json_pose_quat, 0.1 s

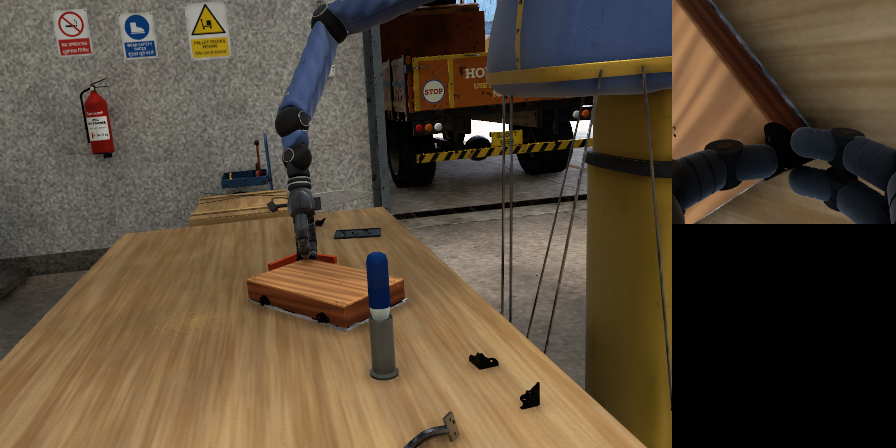R 624 -199 815, 2 41 -91, -12 -91 -41, 7, tips 0 -15 158, 15 14 160, -15 15 160. Base. Camera 697 1206 1222, -11 -97 -23, -99 13 -8
{"arm": {"position": [0.624, -0.199, 0.815], "rotation": [0.208, -0.976, 0.060, 0.000], "gripper": 0.007, "thumb": [0.000, -0.015, 0.158], "index": [0.015, 0.014, 0.160], "middle": [-0.015, 0.015, 0.160]}, "base": [0.000, 0.000, 0.000]}

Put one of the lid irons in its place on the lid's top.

{"arm": {"position": [0.625, -0.198, 0.812], "gripper": 0.000, "thumb": [0.000, -0.014, 0.157], "index": [0.015, 0.013, 0.159], "middle": [-0.015, 0.012, 0.158]}}
